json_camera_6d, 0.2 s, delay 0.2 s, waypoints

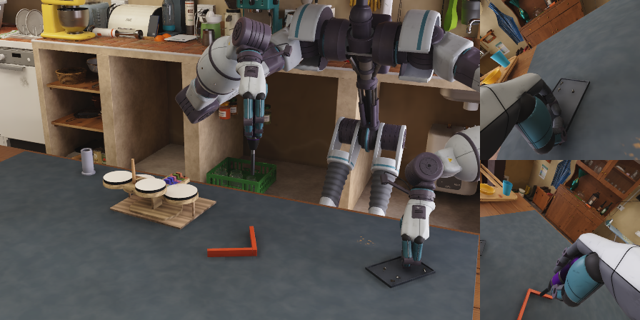R 38 -81 1442, -1 94 33, -11 33 -94, 25, tips 22 35 153, 33 79 155, 9 82 154. L 433 271 1461, -5 94 35, 20 -33 92, 0, tips 24 -45 133, 27 -72 135, 8 -54 93. Base. Camera 1547, 0 -93 -37
{"right": {"position": [0.038, -0.081, 1.442], "rotation": [0.994, 0.041, -0.098, -0.106, 0.331, -0.938], "gripper": 0.025, "thumb": [0.022, 0.035, 0.153], "index": [0.033, 0.079, 0.155], "middle": [0.009, 0.082, 0.154]}, "left": {"position": [0.433, 0.271, 1.461], "rotation": [-0.979, -0.112, 0.172, 0.200, -0.332, 0.922], "gripper": 0.000, "thumb": [0.024, -0.045, 0.133], "index": [0.027, -0.072, 0.135], "middle": [0.008, -0.054, 0.093]}, "base": [0.000, 0.000, 0.000]}

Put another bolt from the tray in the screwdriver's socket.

{"right": {"position": [0.039, -0.081, 1.441], "rotation": [0.995, 0.038, -0.096, -0.103, 0.333, -0.937], "gripper": 0.010, "thumb": [0.023, 0.059, 0.145], "index": [0.032, 0.070, 0.151], "middle": [0.009, 0.068, 0.148]}, "left": {"position": [0.433, 0.271, 1.463], "rotation": [-0.979, -0.111, 0.173, 0.201, -0.333, 0.921], "gripper": 0.000, "thumb": [0.024, -0.045, 0.133], "index": [0.027, -0.072, 0.136], "middle": [0.008, -0.055, 0.092]}, "base": [0.001, 0.000, 0.000]}
